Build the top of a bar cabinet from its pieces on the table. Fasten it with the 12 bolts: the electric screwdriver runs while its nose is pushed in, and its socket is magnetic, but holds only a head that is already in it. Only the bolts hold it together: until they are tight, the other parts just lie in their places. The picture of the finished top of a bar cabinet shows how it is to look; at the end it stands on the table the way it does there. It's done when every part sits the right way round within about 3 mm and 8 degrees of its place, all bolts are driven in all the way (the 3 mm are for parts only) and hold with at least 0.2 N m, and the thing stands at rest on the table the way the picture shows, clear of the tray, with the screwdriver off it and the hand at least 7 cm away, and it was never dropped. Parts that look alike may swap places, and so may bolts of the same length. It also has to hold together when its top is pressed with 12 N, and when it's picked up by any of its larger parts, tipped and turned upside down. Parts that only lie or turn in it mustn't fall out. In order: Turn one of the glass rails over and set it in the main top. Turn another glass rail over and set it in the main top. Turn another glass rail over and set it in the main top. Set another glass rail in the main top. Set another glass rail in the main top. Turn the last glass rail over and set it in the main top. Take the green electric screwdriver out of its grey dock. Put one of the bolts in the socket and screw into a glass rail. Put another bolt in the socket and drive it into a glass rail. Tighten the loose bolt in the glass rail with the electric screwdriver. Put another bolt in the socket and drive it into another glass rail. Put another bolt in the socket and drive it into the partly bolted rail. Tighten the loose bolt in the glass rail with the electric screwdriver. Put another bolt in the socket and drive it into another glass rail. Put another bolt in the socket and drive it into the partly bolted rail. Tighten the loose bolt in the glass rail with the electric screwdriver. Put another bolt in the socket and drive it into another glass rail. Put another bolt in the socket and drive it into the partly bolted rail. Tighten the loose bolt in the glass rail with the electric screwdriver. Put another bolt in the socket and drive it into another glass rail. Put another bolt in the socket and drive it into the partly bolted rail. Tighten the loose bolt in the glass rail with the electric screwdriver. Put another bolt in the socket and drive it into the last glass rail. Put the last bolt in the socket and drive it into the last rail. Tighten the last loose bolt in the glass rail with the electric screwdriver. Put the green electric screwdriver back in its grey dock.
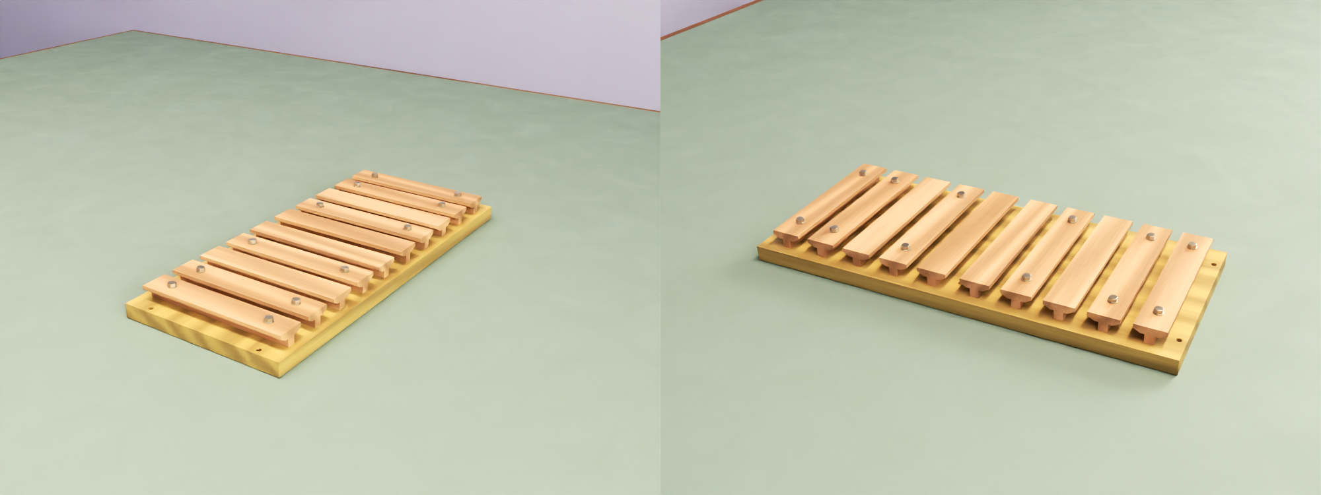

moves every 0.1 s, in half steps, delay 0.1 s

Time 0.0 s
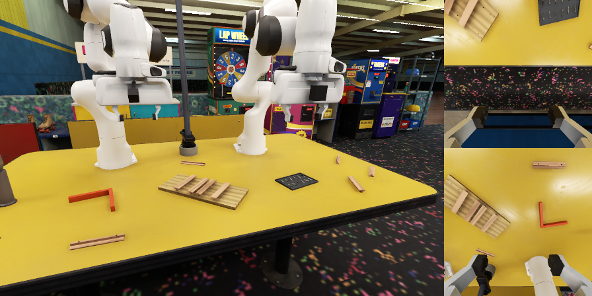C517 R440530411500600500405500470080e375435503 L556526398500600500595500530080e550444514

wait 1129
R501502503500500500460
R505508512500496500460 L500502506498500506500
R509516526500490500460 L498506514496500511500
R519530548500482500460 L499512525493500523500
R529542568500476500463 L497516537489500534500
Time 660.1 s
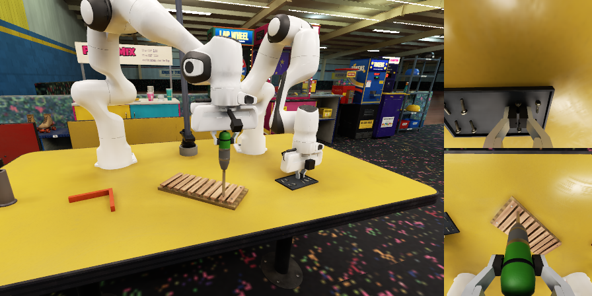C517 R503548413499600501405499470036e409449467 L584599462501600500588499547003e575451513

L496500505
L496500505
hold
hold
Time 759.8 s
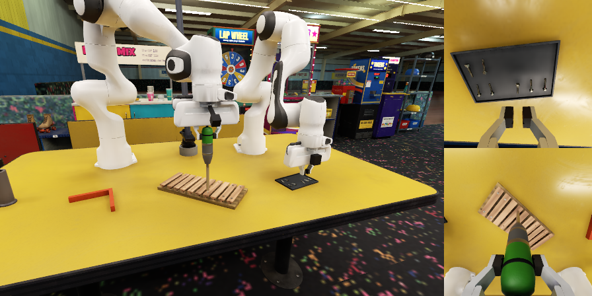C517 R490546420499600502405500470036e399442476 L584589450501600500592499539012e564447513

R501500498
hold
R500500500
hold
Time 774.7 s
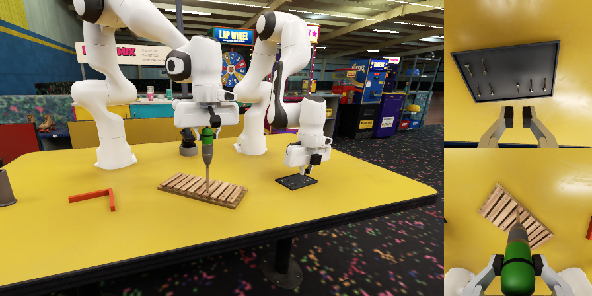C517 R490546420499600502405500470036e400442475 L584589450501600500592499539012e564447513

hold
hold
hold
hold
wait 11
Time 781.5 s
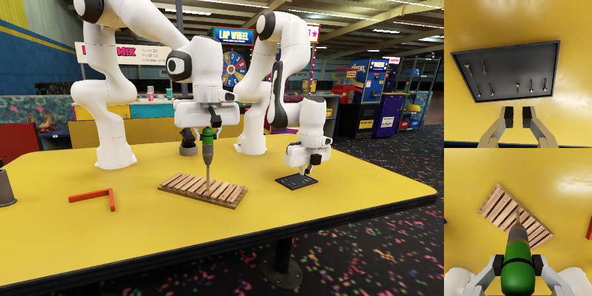C517 R490546420499600502405500470036e400442475 L584589450501600500592499539012e564447513

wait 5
R500500500 L500506500
R501504503 L499516502
R501508503 L499528502
R499512502 L498538499500502500500
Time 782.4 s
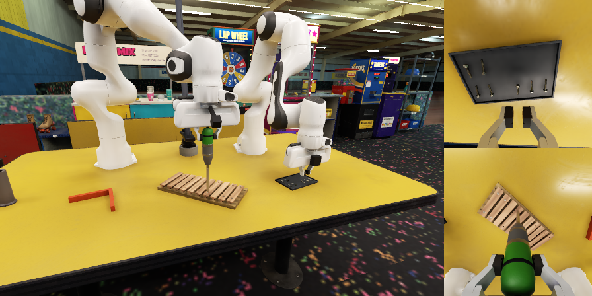C517 R490546420499600502405500470036e400442475 L584590450501600500592499539012e564447512

R498512499 L499538497
R500510500 L499528497
L501516498
hold
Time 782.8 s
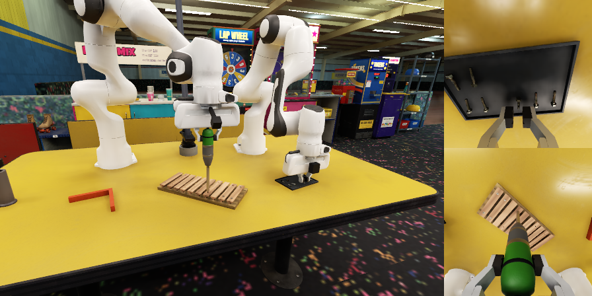C517 R490547420499600502405499470036e400442475 L584597449501600500592499539012e567452506

R499508502
hold
L500500500500500500495
hold
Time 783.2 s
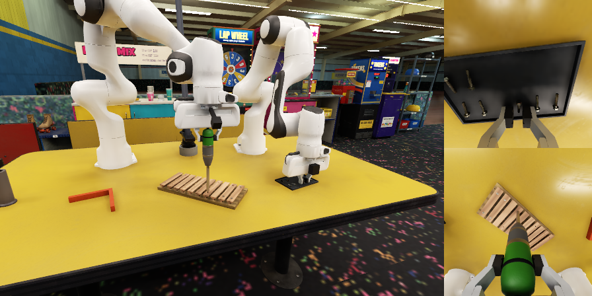C517 R490547420499600501405499470036e400442475 L584598450501600500592499539012e567452505

hold
hold
hold
R499508502
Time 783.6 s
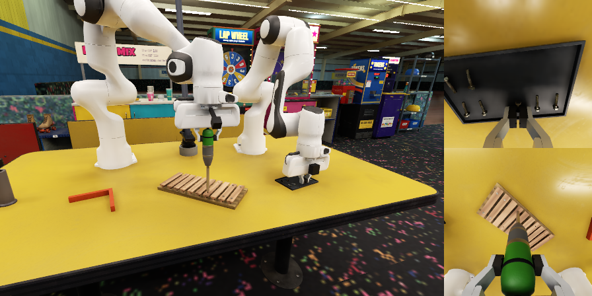C517 R490547420499600501405499470036e400442475 L584598450501600500592499539003e567452505

hold
hold
hold
R500508500
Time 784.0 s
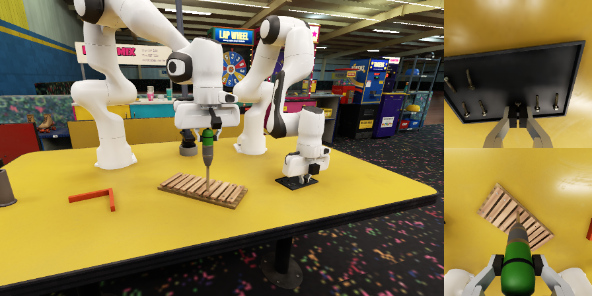C517 R490547420499600501405499470036e400442475 L584598450501600500592499539003e567452505

L499500502
R499508502
L499500504
R499508502 L499500504
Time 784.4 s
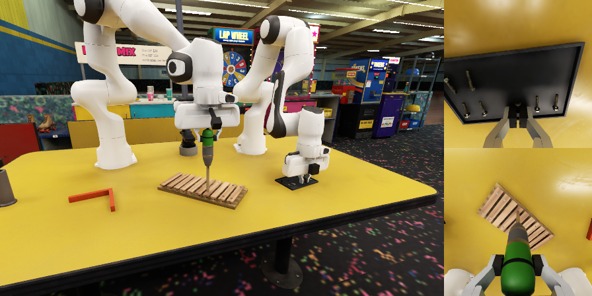C517 R490548420499600501405499470036e400442475 L584598450501600500592499539003e567452506

L497500503
L499500502
L499502502
L500502500
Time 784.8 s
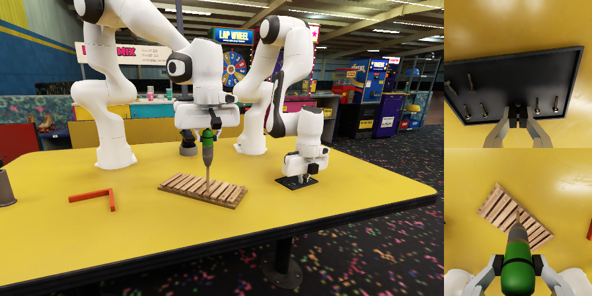C517 R490548420499600501405499470036e400442475 L583598450501600500592499538003e567452506

hold
hold
R499508502
hold
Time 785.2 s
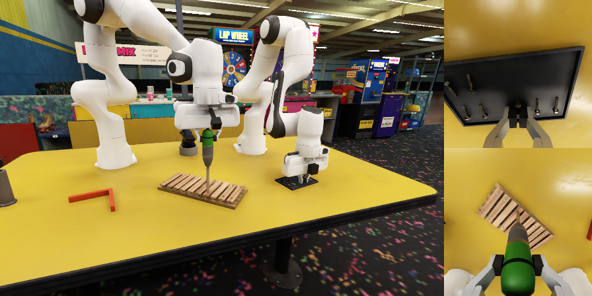C517 R490548420499600501405499470036e400442475 L583599450501600500592499539003e567452505

hold
hold
hold
R500508500
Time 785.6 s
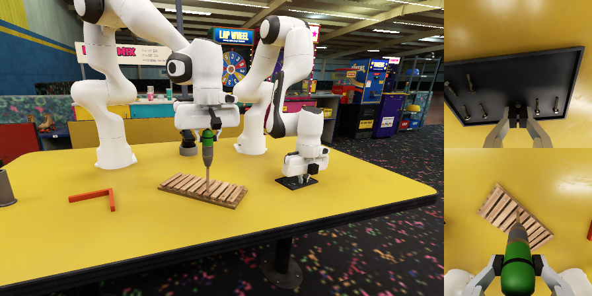C517 R490548420499600501405499470036e400442475 L583599450501600500592499539003e567452505

hold
R497508501
hold
R499508502
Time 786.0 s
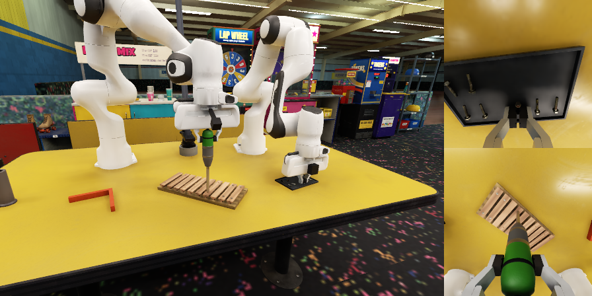C517 R490548420499600501405500470036e400442475 L583599450501600500592499539003e567452505

hold
hold
hold
R500508500
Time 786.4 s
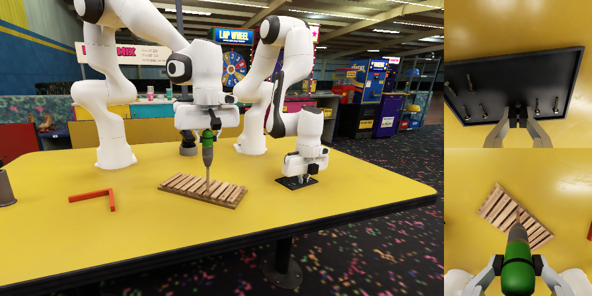C517 R490548420499600501405499470036e400442475 L583599450501600500592499539003e567452505

hold
R500502500
R500498500
R500496500
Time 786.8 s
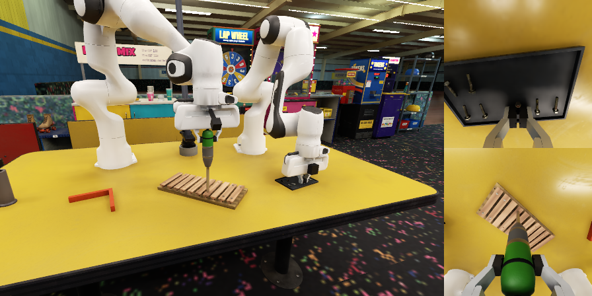C517 R490548420499600502405499470036e400442475 L583599450501600500592499539003e567452505

R499498502
hold
R502498501
hold
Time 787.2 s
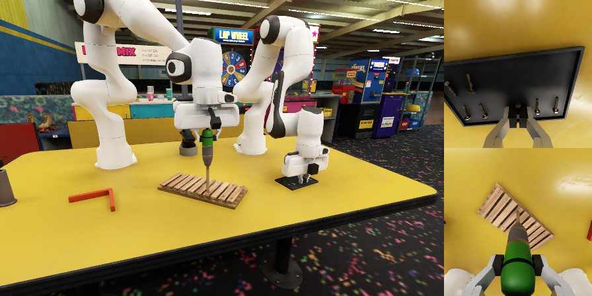C517 R490548420499600501405500470036e400442475 L583599450501600500592499539003e567452505

hold
hold
hold
hold
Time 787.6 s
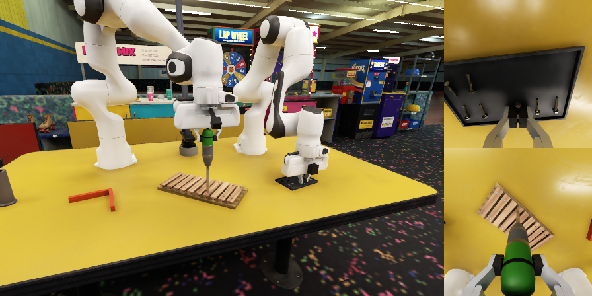C517 R490548420499600501405499470036e400442475 L583599450501600500592499539003e567452505

hold
hold
hold
hold
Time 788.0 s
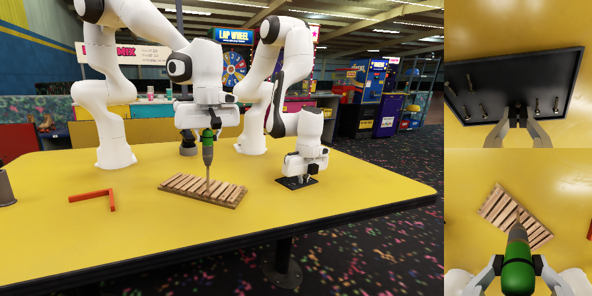C517 R490548420499600501405499470036e400442475 L583599450501600500592499539003e567452505

hold
hold
hold
hold
hold
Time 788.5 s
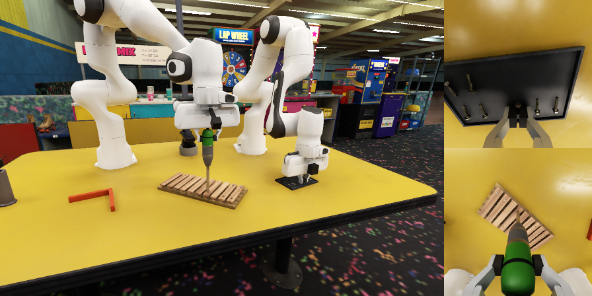C517 R490548420499600501405499470036e400442475 L583599450501600500592499539003e567452505

hold
hold
hold
hold
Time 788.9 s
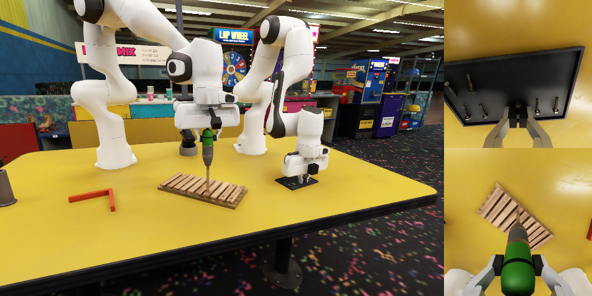C517 R490548420499600501405499470036e400442475 L583599450501600500592499539003e567452505

hold
hold
hold
hold
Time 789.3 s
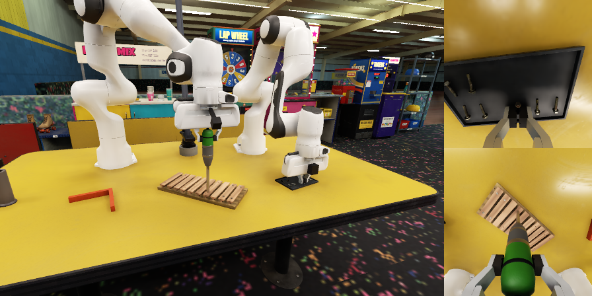C517 R490548420499600501405499470036e400442475 L583599450501600500592499539003e567452505

hold
hold
hold
hold
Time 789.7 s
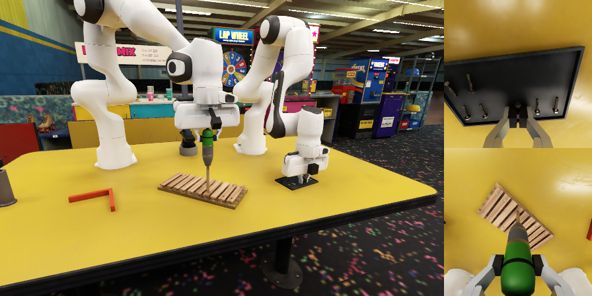C517 R490548420499600501405499470036e400442475 L583599450501600500592499539003e567452505

hold
hold
hold
hold
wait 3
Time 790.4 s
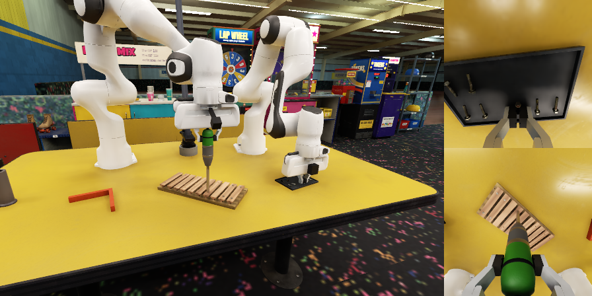C517 R490548420499600501405499470036e400442475 L583599450501600500592499539003e567452505

hold
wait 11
R501498496503500499500 L500500500500500500495
R504498489508500500500
R507498479514500502500
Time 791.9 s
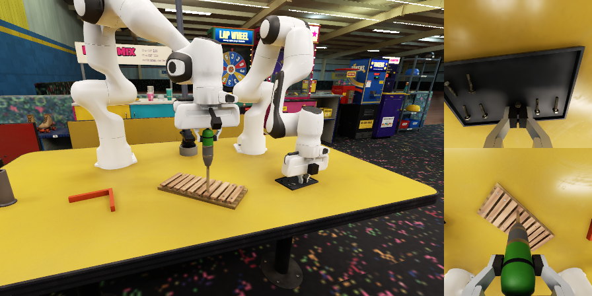C517 R490548419498600504405499470036e400443474 L583599450501600500592499539002e567452505

R509498471517500505500
R511500466519500506500
R511502459523500507500
R510504455525500506500 L500492500
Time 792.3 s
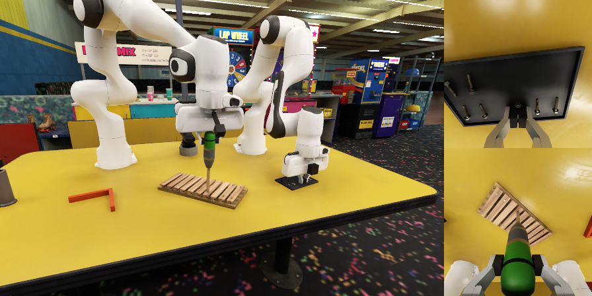C517 R492548413494599516405499469036e404446468 L583599451501600500592499539002e567452505

R508506452527502506500 L501478503
R510510455527502506500 L499454502500498500500
R512514455527500508500 L496428501504496501500
R512510460525500508500 L490416499511488505500
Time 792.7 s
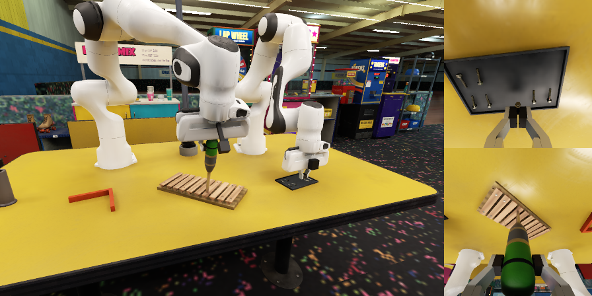C517 R494550402488592538405500469036e411460452 L583590451501600500592499540002e563447513

R510498468521500507500 L477428499525474514500
R515478484513500504500 L464450501535462521500
R523462507508500502500 L458470502538456524500
R532448531502500501500 L456484499537456528500
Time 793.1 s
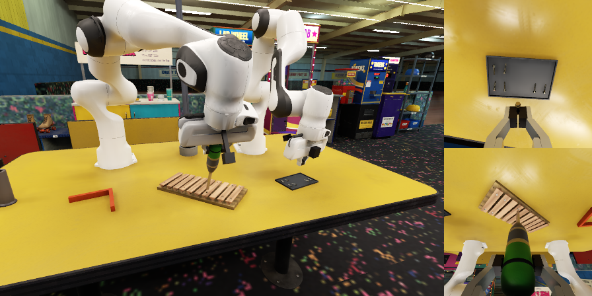C517 R497548398485587547405500470036e415469446 L578579451489598516582500558002e560443519

R538438545 L454488498534456533500
R544432555498500499500 L454488498531454537500
R545434558494500498500 L455488497528454538500
R544436560490500497500 L453488498525456541500
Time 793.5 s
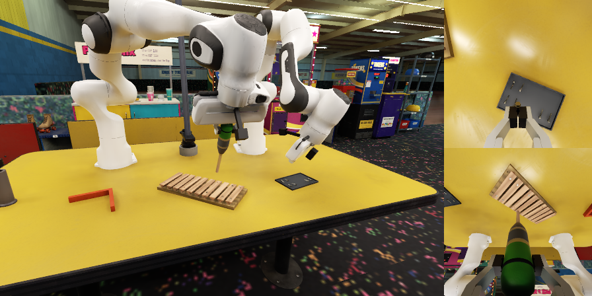C517 R506534410485588546405500470036e417464452 L567576451455584530555500583002e563446514

R546436560485498495500 L455486497522454543500
R547434558480498492500 L456486495518454543500
R548434555476500490500 L454484494516454545500
R549432553470500489500 L452482493511454547500
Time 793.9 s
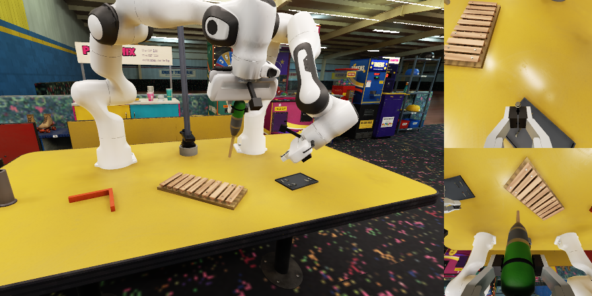C517 R516520422490594532405500470036e417457461 L557572450425563520525500597002e568449512

R549434553464500489500 L456484493506454548500
R552438556462500488500 L459484491502454547500
R558450562468500488500 L461482492500454546500e532510504
R561468567478498491500 L457482489497456545500
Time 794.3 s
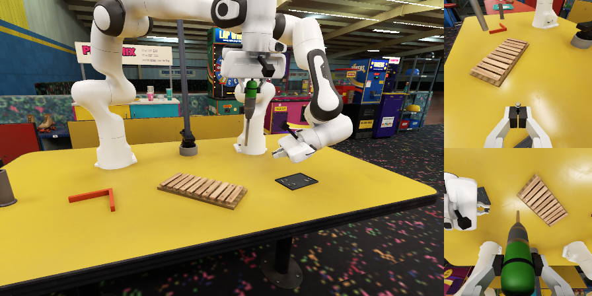C517 R527508434498600508405500470036e416451472 L548569448406534493493500600002e574450512

R557490566 L454488488493458542500
R544508553496500499500 L452494487494468532500
R526520531 L455496490497482518500
R511518512 L466496494
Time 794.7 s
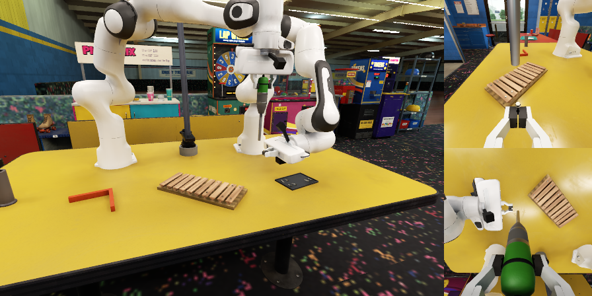C517 R536508445499600502405500470036e420453474 L540567446405513472471500596002e577452512

R502510501
hold
hold
hold
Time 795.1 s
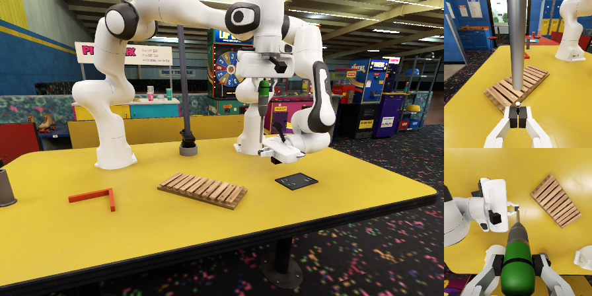C517 R537510445500600502405501470036e421453474 L537567445405512471470500596002e576452511

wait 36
L500500500500500500505
hold
hold
hold
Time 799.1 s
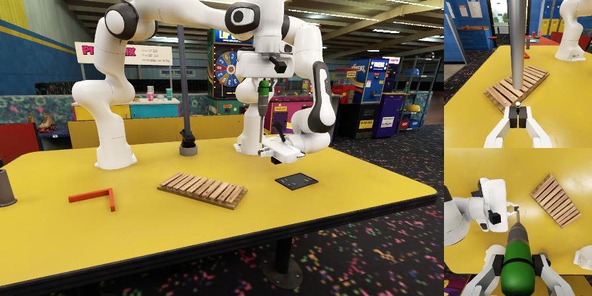C517 R537510445500600502405501470036e421453474 L537567445405512471470500596002e576452511

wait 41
R500502500
R500512500
R501522498
R501528498
R500526500
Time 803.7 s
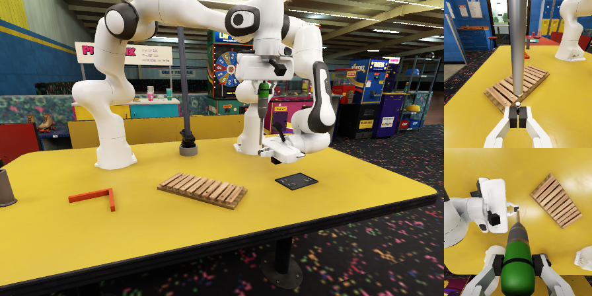C517 R537513445500600502405500470036e421453474 L537567445405512471470500596002e576452511

R498522499
R498512499
hold
hold
